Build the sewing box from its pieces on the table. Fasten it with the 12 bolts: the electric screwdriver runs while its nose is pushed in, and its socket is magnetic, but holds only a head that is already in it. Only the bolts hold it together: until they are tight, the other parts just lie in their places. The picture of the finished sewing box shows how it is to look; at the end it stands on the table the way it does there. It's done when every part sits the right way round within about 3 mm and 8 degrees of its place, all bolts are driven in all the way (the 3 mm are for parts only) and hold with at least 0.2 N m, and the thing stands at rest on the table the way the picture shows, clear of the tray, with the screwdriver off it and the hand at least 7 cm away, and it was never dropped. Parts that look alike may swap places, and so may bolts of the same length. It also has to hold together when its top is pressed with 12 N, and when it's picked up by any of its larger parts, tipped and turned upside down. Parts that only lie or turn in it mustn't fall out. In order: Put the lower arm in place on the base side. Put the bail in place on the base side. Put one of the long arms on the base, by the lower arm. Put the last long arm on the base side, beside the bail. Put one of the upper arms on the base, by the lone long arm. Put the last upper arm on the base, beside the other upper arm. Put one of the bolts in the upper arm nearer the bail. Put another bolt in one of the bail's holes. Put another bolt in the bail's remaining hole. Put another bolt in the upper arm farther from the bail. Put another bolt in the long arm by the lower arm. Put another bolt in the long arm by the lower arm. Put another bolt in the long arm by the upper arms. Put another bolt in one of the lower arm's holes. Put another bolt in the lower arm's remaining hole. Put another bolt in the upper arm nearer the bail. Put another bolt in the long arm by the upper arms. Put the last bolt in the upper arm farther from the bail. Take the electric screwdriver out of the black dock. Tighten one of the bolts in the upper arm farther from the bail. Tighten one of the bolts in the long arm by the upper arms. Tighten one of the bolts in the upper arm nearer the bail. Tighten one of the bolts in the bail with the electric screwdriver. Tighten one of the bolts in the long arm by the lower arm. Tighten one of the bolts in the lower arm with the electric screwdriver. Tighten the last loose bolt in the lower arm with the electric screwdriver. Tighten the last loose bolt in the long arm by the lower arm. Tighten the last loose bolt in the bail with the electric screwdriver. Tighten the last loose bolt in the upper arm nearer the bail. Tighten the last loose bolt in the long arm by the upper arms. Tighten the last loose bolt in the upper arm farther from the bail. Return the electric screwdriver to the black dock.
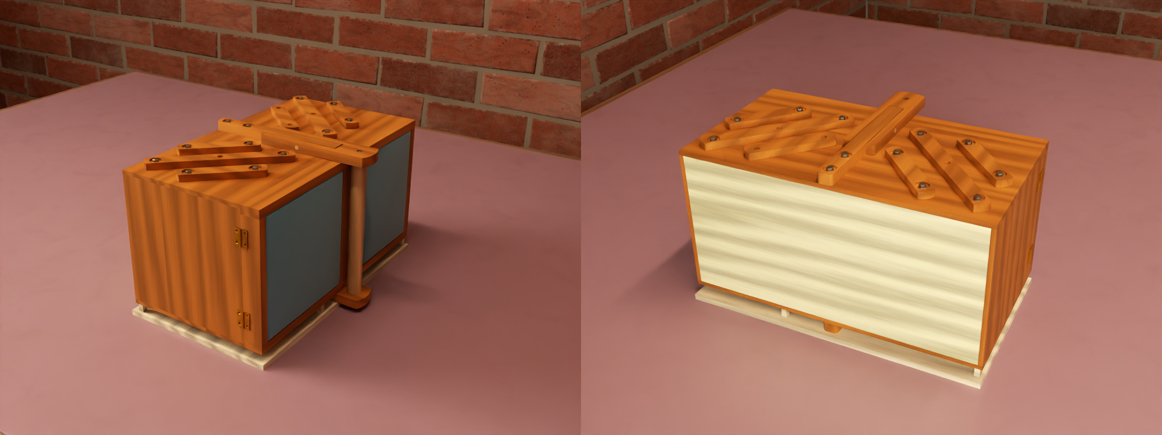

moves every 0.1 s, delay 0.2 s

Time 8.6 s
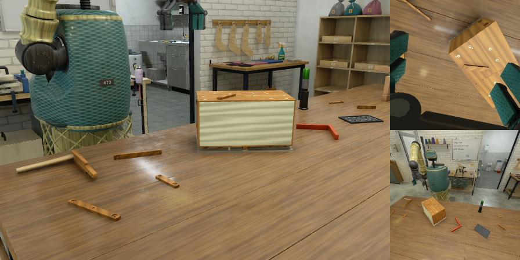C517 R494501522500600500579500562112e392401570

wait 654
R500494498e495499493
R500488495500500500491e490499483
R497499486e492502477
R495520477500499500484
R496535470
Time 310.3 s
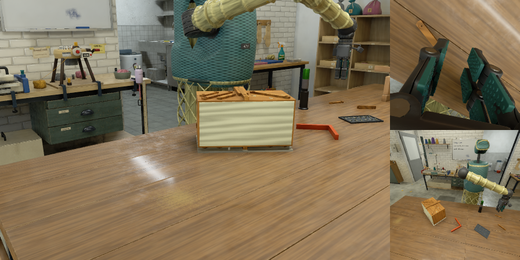C517 R684559675499600501452500412030e593460608

R505526514500472499500
R504525514500472500500e511522507
R503525513500473500505
R502524510500477500500
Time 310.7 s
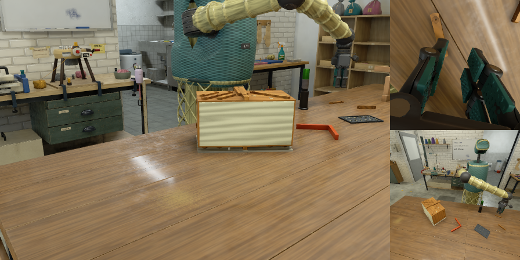C517 R686570681500600500492500400030e599469611

R501521508500481499500e507516504
R501518506500487499497
R500516504500494500500
R500512501
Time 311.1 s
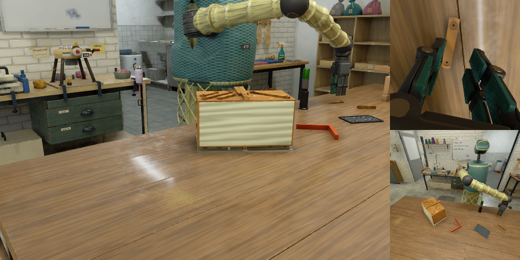C517 R687581686499600500527500404034e603478613

R500508501
hold
hold
hold
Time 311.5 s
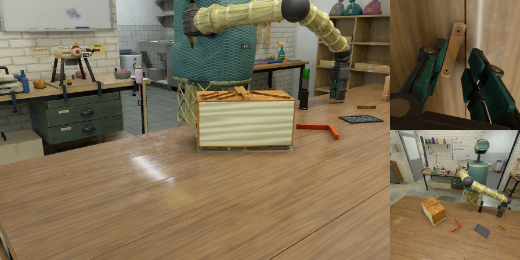C517 R687586687499600500532500405031e604481614

R500500500
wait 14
R500500500500500500495
R501504502500499500500
R501510505e503510502
R501512505
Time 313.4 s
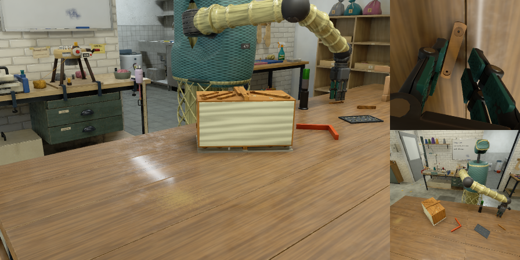C517 R687586687499600500532500405031e604481614

R500509503
R500505501
hold
hold
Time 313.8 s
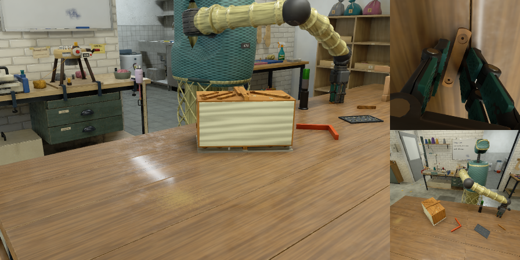C517 R688591688499600500533500406026e606484616

hold
hold
R500499500500500500474
hold
R500500500
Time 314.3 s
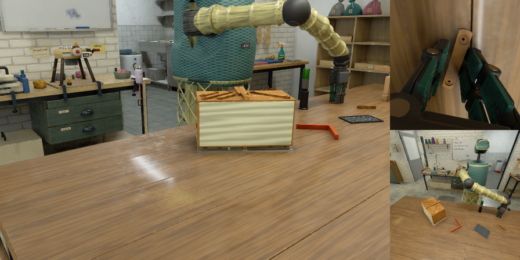C517 R688591688499600500533500406026e606484616

hold
hold
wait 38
R500497500
R500486499
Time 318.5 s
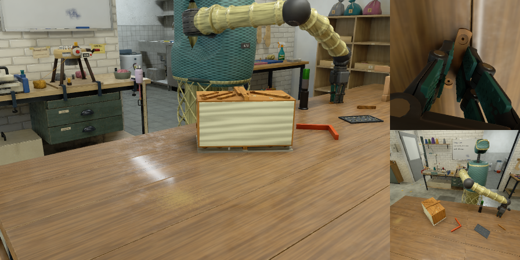C517 R688591688499600500533500406015e606484616

R499475498500501499500e494486495
R495470494500505499500
R490468490501509499500
R487463487501513497500e479473482
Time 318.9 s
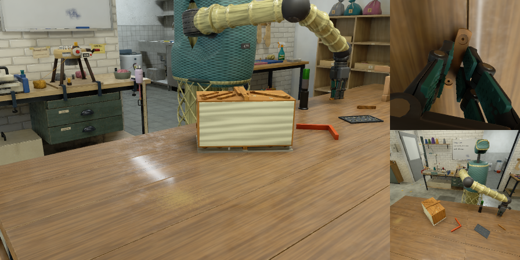C517 R687584688500600500531500405015e604481615

R484460484501515497500
R481457482501516497500e472469480
R481456481501517497500
R480459480500518497500e470468483
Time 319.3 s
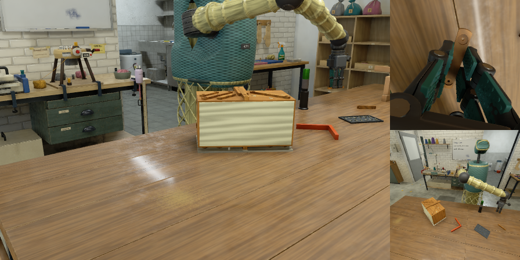C517 R681568682505600501512500401015e596469608

R480460479500519497500
R479459478499520496500e466467486
R476459476499521496500
R474462475499523496500
